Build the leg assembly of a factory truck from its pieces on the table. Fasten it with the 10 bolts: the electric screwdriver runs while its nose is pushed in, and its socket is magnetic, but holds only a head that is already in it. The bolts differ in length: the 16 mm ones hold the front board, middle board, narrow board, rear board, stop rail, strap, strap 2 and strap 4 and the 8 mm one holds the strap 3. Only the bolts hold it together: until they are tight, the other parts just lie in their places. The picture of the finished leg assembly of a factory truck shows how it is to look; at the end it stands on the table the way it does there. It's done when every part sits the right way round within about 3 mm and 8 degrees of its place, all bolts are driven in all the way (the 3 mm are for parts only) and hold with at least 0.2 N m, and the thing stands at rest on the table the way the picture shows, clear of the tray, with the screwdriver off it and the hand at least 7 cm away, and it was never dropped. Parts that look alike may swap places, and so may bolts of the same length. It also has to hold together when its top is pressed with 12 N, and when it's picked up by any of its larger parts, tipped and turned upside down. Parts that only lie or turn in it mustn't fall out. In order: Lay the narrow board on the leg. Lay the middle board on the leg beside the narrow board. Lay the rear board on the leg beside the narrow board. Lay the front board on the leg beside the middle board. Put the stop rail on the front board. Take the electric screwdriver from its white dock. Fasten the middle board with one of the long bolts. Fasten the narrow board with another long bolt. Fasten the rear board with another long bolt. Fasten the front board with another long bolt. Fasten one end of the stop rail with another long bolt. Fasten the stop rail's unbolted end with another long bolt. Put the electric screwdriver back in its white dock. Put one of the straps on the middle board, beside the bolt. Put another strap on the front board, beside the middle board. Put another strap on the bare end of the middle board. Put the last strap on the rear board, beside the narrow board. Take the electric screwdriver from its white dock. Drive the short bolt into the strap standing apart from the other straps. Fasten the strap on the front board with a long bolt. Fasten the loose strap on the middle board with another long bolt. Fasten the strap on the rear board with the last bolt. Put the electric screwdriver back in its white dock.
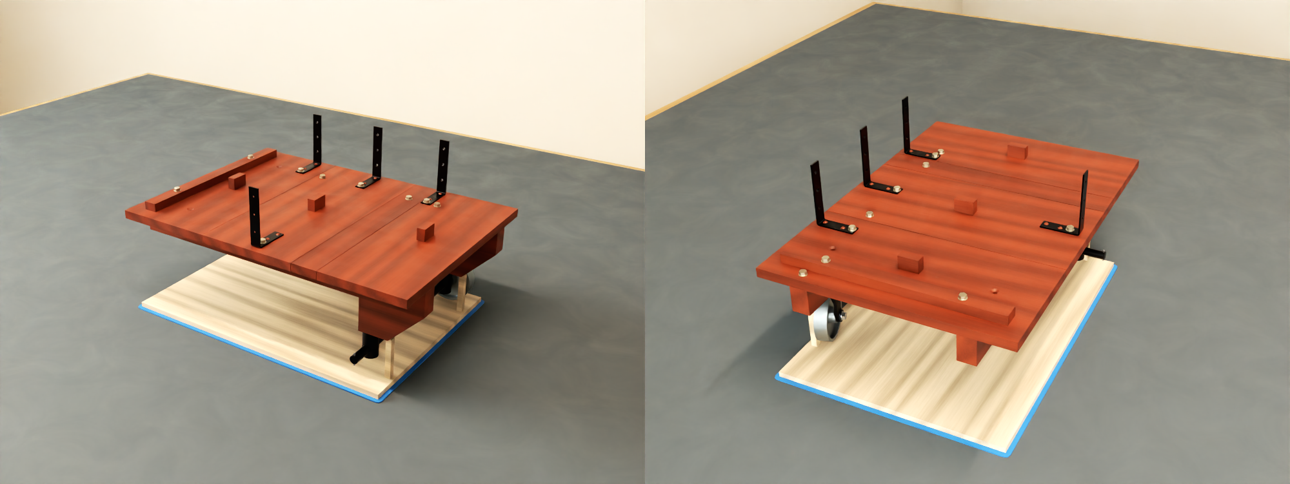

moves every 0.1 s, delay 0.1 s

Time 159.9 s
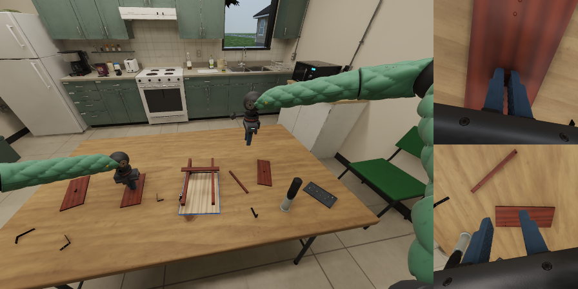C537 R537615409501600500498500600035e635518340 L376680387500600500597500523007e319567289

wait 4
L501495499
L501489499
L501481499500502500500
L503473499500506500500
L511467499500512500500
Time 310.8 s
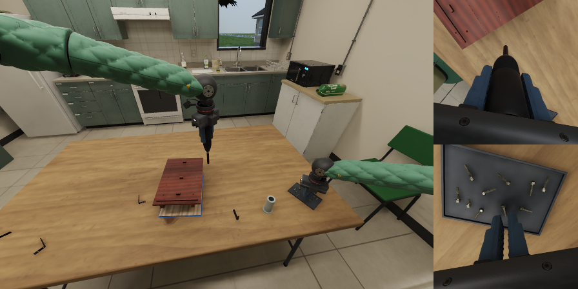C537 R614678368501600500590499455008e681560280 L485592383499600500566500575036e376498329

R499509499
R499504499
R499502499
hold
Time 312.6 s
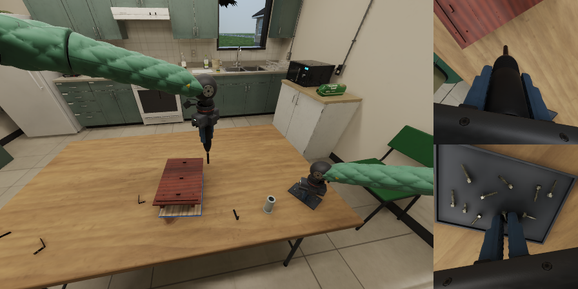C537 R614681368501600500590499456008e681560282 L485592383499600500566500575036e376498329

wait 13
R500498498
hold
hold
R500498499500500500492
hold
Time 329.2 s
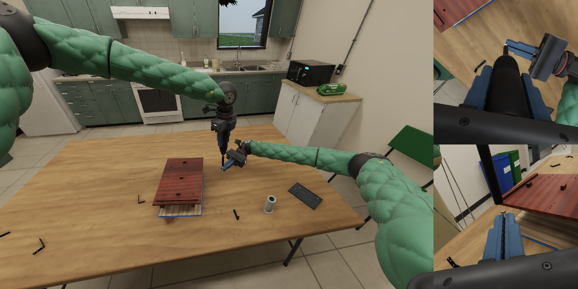C537 R503640385428512431431501572002e631595340 L503600385500600500566500575036e393501337

L499503499
R500498498
hold
L498499498
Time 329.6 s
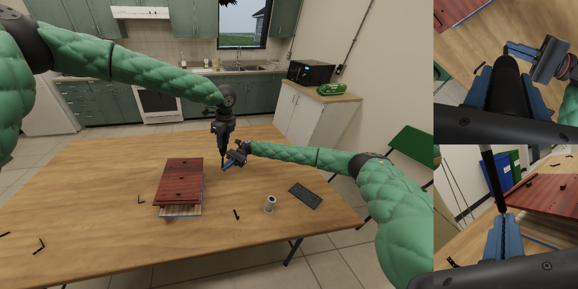C537 R503640384428512432431501572002e631595340 L503601385500600500566501575036e393502337

L499499498
L500499498
L500499499
L500499500500505501500
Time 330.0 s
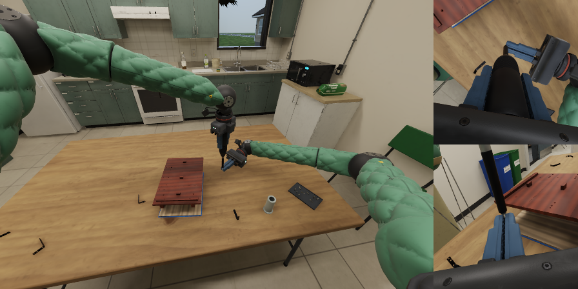C537 R503641384428512431431501572002e632595340 L503601385500600500566500575036e394502337

L499499500500525500500
R499497499 L498499499501545500500
L498499498500555499500
L499499498500558500500e497524508
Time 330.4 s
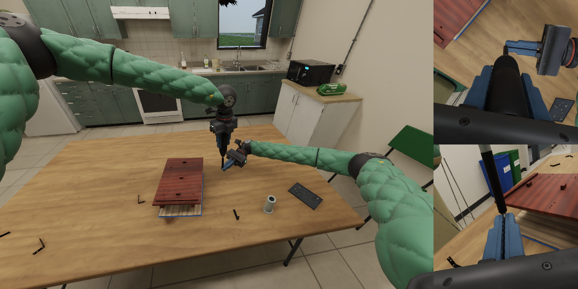C537 R502640385428512432431501572002e631595340 L503602385499600500591501540036e391508339

L500498499500558500500
L500497499500557500500
L500498499500557500500
L499498499501558500500e498521506
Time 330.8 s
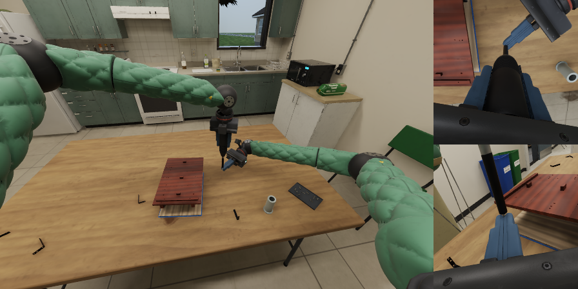C537 R503640385428512432431501572000e632595340 L503601385499600500591501460036e388515340

L499498498501559500500
L499497499500551499500e499517505
L499498499500519500500
L499498499501492500500
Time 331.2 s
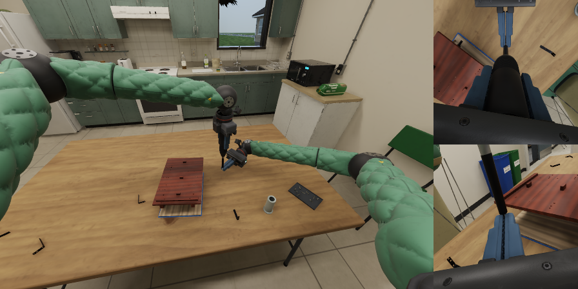C537 R503640385428512432431501572002e632595340 L503602385500600500540500408036e387520341

L499499498501487500500
hold
hold
hold
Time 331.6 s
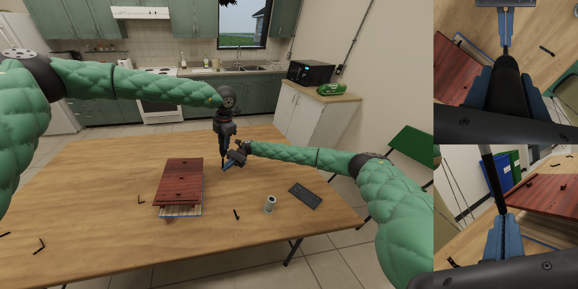C537 R503641385428512432431501572002e631595340 L503602385500600501551501414036e387519341

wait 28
R499498499500500500515
R499498499500500500514
hold
R500499498
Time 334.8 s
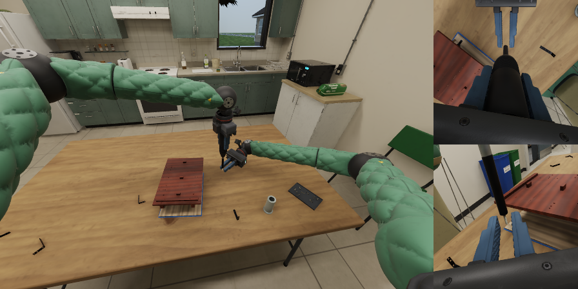C537 R503640385428512432431501572016e631595340 L503602385500600501551501414036e387519341

R501499500 L500497499
R504500504
R509501509501500499500 L499495499500499500500
R516503512504500498500 L498489498500498500500
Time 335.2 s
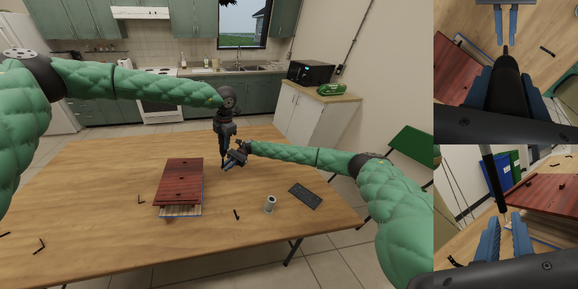C537 R505641387428513432431501573016e631595340 L503602385500600501552501414036e387519341

R524505515507499496505 L497482498500495500500
R535506515512499494500e506487500 L492475497500489500500
R546506514516498492504 L483472495500481500500
R552506509519498490500 L470473493501474500500
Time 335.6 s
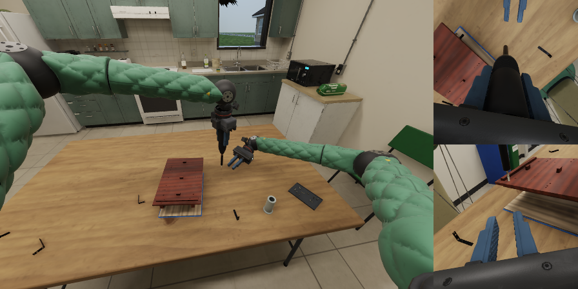C537 R519644393431528434430495571021e637589338 L500594384500600501564501424036e384514338

R553506504519497490500e522480488 L460480490501471500500e472488482
R553505500519497490500 L453486490500469500500
R554504499518496490500 L451493489500469500500
R554504497517496489505 L451497490500469500500e468497479
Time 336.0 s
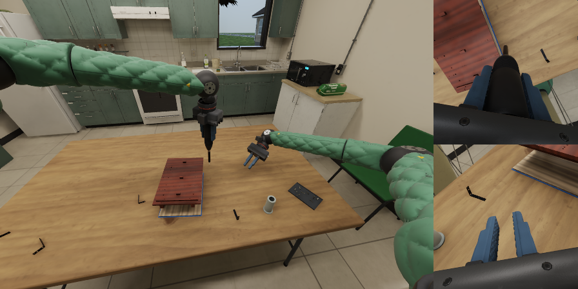C537 R541647394439554442426487566020e649580330 L482589381500600501591501458036e369508329

R556503496518495489503e524481479 L451500490500469500500
R556504494518495489500 L452502490500469500500
R555503493517495489500 L452505490500469500500e471502479
R555504492516494489500 L451506490500469500500
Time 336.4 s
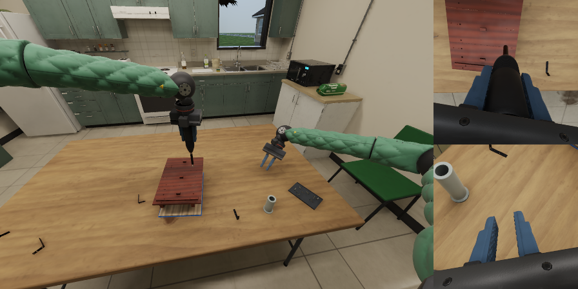C537 R565649393453576455419483557023e662571317 L462590377500600501600500502036e353506317

R555503492517494488500 L451509489500469500500
R555506492516494488500 L452513489499469500500e474507479
R555506493516494488503 L455515490500469500500
R555509494515493488500 L460520491500470501500
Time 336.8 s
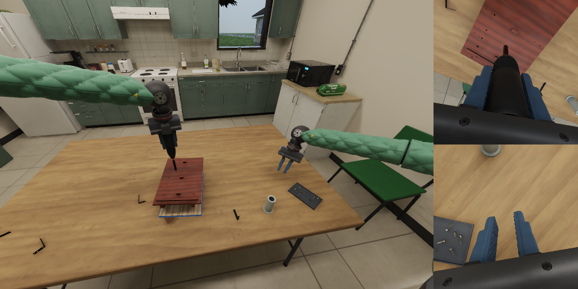C537 R589652390470591472412485546023e672567303 L442597374500600501589500546036e340508306

R554512493515493487500 L466526491500472501500
R552517494515493486500 L477530494500476500500e493513498
R547522495515494487500 L488528496500482500500
R533528497513494488500 L495520498500491500500
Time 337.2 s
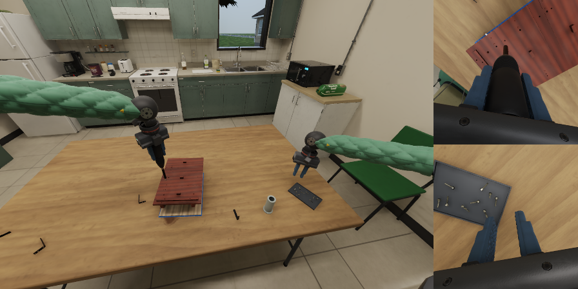C537 R610659388490599490406494535026e678564290 L433609372499600500568500574036e335512303

R521531498510495490500 L498513498500497500500
R508524498506497494500
R502514499e496502509
R499505499501500499500 L499497498500500500500
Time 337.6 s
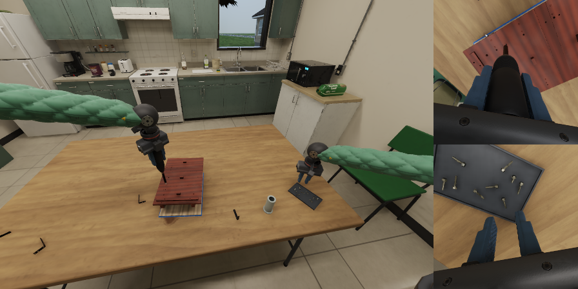C537 R616670388499600499405499530026e678565288 L432613372499600500566501575036e334514303

R499500499
hold
hold
hold
hold
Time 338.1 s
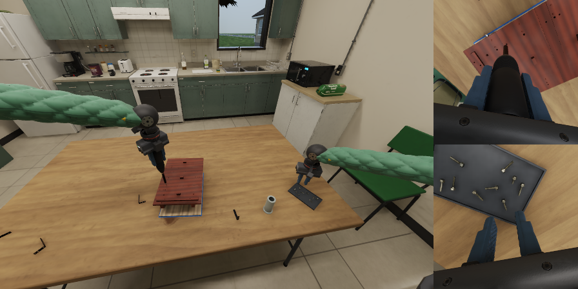C537 R616671388500600499405500530026e678565289 L432613372499600500566501575036e334514303

hold
hold
hold
hold
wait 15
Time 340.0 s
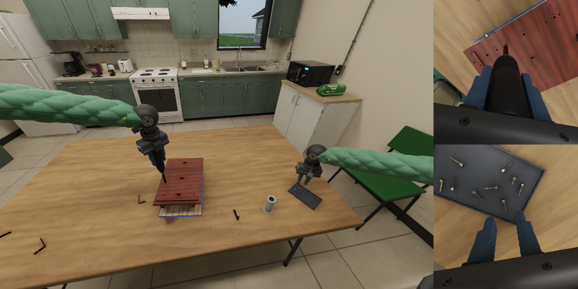C537 R616671388500600499405500530026e678565289 L432613372499600500566501575036e334514303

hold
hold
hold
hold
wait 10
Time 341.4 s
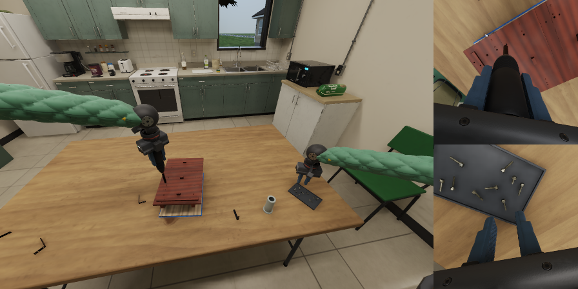C537 R616671388500600499405500530026e678565289 L432613372499600500566501575036e334514303

hold
hold
hold
hold
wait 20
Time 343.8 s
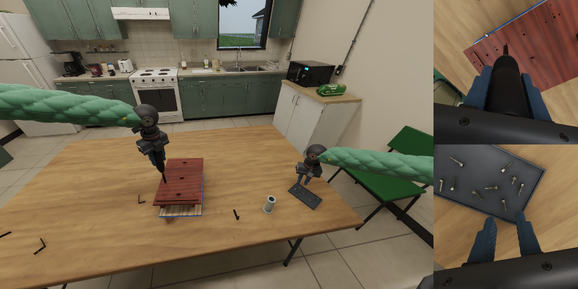C537 R616671388500600499405500530026e678565289 L432613372499600500566501575036e334514303

hold
hold
hold
hold
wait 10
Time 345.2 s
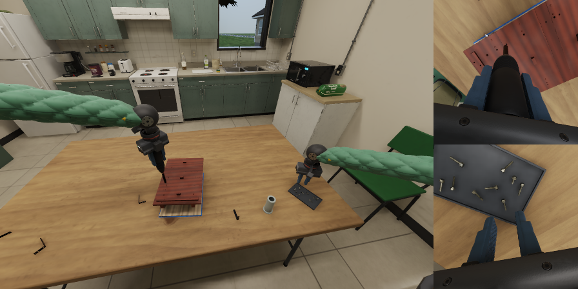C537 R616671388500600499405500530026e678565289 L432613372499600500566501575036e334514303

hold
hold
hold
hold
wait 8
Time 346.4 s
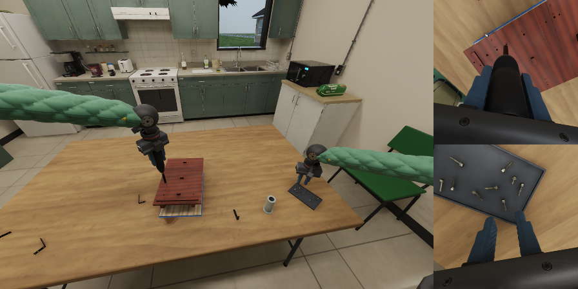C537 R616671388500600499405500530026e678565289 L432613372499600500566501575036e334514303

hold
hold
hold
hold
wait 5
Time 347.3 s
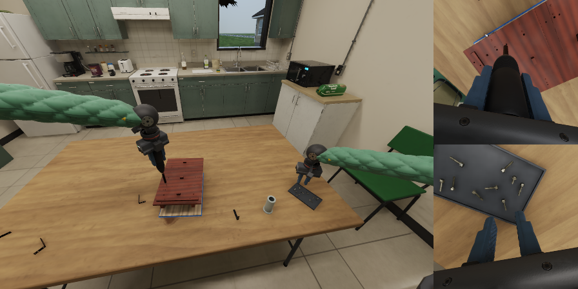C537 R616671388500600499405500530026e678565289 L432613372499600500566501575036e334514303

hold
hold
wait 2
R500499498500500500483 L499498499
R499505498 L500500500
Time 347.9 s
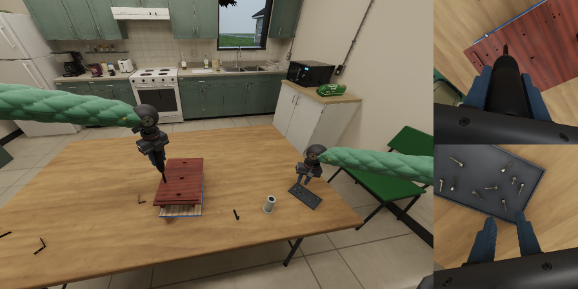C537 R616671388500600499405500530026e678565289 L432613372499600500566501575036e334515303

R499511498 L500502501
R499517499 L499502501
R500519499501501500500 L499502499
R500515498 L499502498
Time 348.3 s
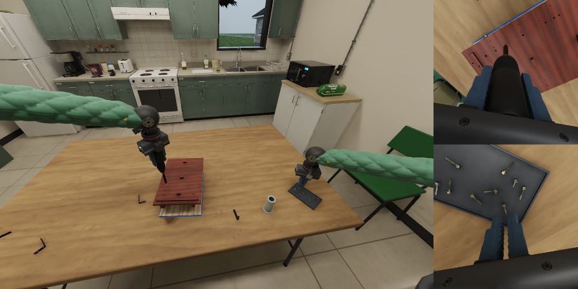C537 R616677388500600499405500530007e677567291 L432615373499600500566501575036e335515304

R499508498 L499502498
R499502499500500500500 L499503498
L499504498
L499503499
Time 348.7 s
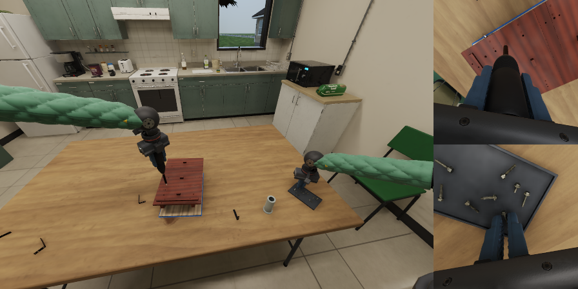C537 R616681388499600500405500531007e677568292 L432616373499600500566500576036e335516305

hold
L498499499
L499497497
hold
